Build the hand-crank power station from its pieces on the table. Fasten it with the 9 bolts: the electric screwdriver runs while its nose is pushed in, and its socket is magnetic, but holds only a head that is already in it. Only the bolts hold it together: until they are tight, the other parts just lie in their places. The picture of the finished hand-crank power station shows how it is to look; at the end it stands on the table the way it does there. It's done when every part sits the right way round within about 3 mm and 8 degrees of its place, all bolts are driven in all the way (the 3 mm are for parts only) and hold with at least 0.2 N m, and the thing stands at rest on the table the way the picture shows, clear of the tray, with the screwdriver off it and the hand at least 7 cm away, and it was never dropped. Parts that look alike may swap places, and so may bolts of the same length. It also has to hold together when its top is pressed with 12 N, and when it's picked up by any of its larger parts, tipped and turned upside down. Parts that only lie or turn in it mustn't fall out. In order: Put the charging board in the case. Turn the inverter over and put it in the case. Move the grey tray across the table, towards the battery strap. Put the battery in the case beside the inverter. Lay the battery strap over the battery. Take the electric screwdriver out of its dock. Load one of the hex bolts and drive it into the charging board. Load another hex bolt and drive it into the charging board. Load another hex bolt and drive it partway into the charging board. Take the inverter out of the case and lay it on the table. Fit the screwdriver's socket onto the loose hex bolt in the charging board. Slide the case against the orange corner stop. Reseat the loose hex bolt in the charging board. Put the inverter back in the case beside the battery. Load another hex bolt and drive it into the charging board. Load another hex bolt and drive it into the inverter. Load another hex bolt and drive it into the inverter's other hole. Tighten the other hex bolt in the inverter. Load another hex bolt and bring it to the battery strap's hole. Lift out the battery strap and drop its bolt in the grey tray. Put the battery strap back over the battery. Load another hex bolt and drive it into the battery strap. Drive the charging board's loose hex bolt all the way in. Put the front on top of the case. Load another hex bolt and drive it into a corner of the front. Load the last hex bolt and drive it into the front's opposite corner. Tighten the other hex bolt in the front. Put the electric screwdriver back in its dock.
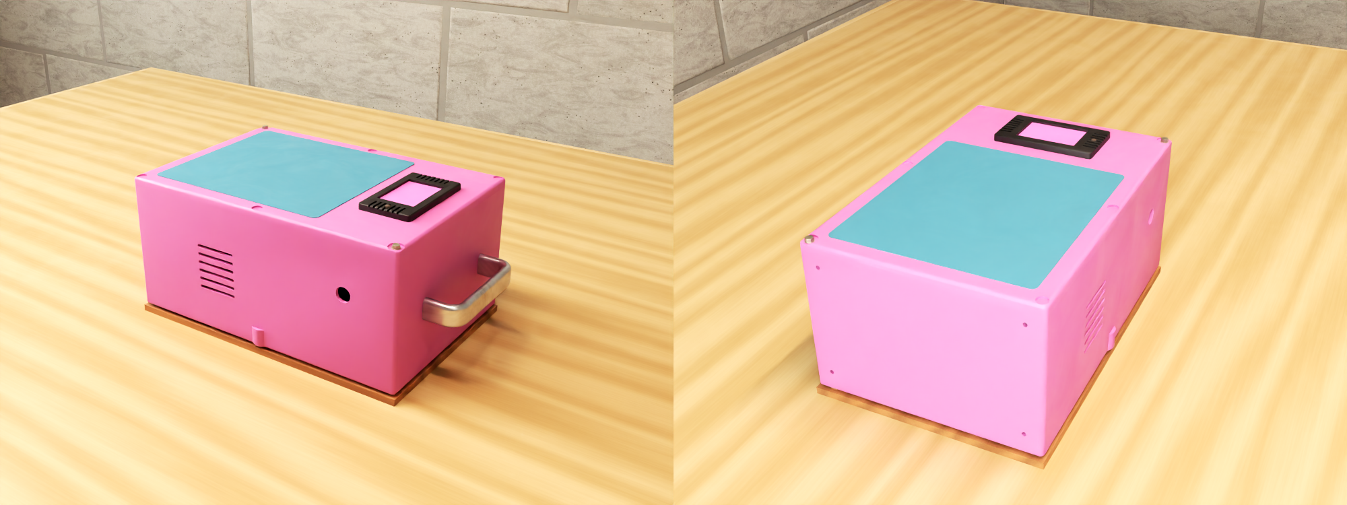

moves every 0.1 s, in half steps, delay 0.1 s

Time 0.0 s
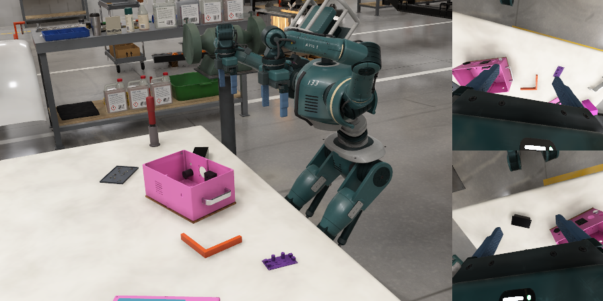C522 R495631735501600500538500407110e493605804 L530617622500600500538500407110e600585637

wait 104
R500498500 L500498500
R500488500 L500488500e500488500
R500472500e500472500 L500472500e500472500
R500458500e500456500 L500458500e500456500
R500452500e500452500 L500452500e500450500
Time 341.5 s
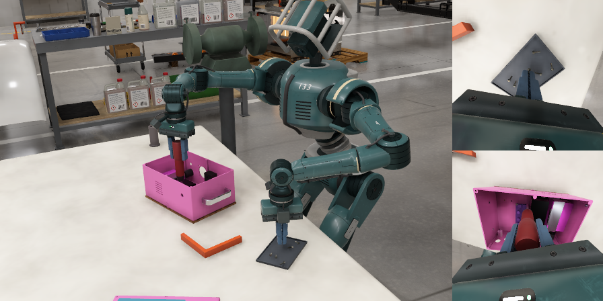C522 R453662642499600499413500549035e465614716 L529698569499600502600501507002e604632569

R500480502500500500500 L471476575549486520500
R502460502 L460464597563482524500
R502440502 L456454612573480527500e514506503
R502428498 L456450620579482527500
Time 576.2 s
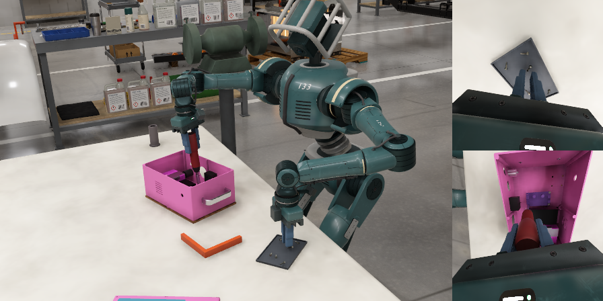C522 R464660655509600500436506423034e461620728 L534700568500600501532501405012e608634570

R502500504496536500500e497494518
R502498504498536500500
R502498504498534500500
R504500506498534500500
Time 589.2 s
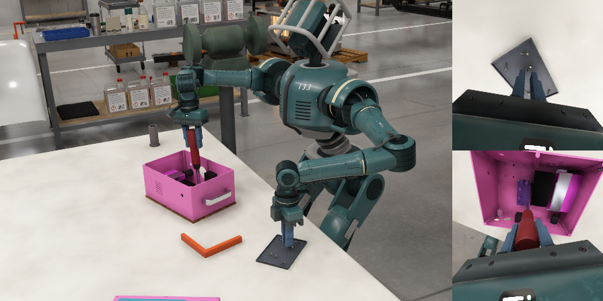C522 R465658656505600495412506547034e461616733 L534700568500600501532501405012e608634570

R500486502
hold
R500496500
hold
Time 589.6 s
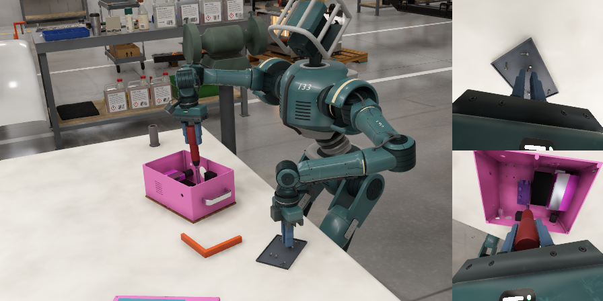C522 R465655656505600496412506547034e461614733 L534700568500600501532501405012e608634570

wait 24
L500500500500500500540
R500496500 L498492502500496500540
R500492502 L494482506500490500540
R500482500 L485464515500482500540
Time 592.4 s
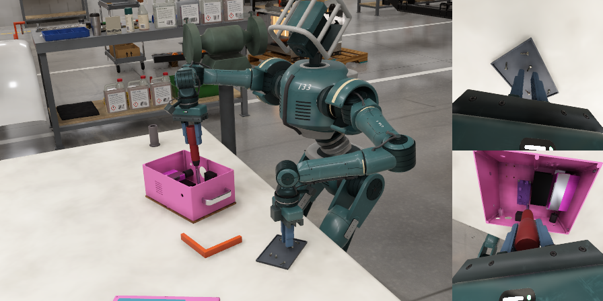C522 R464655656505600496412506547034e461614733 L534699568500600501533501405020e608634569

R500468500 L477444525500470500540
R500452500 L467432535500462500540
R500438502 L458430542500458500540
R498426504e510452498 L448434552500456500540
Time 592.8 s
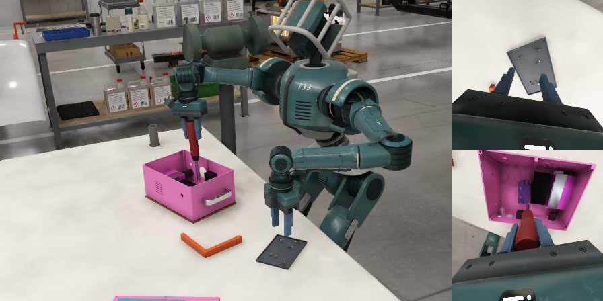C522 R464649656505600496412506547034e462612732 L529689573500600501551501414056e604632569

R496420508e514438503 L442440558500456500540
R491428524e515440521 L438446564500458500500
R484446545500500502500e513454540 L436454566500460500500
R475466569e506472562 L433460568500460500500
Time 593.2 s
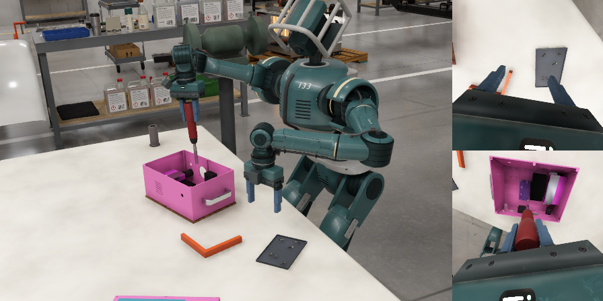C522 R464634659505600496412506547034e464601733 L517676585500600500575500434092e590629569

R471478585502500502500e505478580 L431464570500462500500
R468490595 L431470570500464500500
R468492599502500502500 L429476573502464502500
R468494599e511508584 L427480573500464502500
